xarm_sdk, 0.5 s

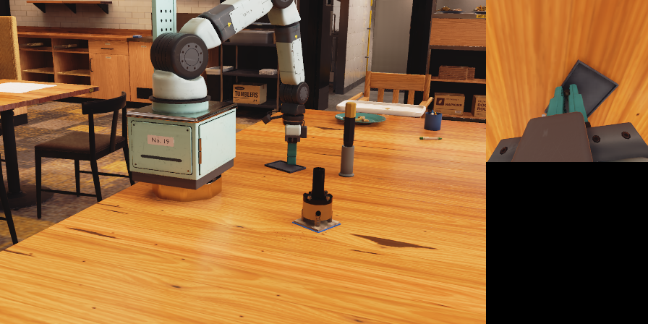R 195 363 22, 0 0 -100, 30 -95 0, 11. Camera 705 -1314 498, -36 89 -27, 93 38 1
arm.set_servo_cartesian([194.7, 362.9, 22.1, -179.8, 0.1, 17.6])
arm.set_gripper_position(97)

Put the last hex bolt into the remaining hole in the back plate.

arm.set_servo_cartesian([190.9, 357.3, 41.6, -179.8, 0.1, 7.2])
arm.set_gripper_position(0)
